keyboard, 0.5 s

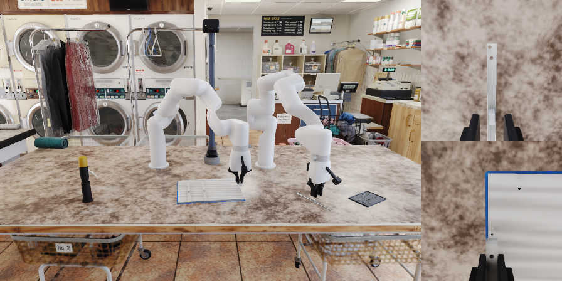R 141 558 1299, 0 100 0, -99 0 -11, 10. L 478 566 1176, 0 100 -1, -86 0 -51, 26. Camera 627, 0 27 96, 100 0 0

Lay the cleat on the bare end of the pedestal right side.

R> f30 s1 x10
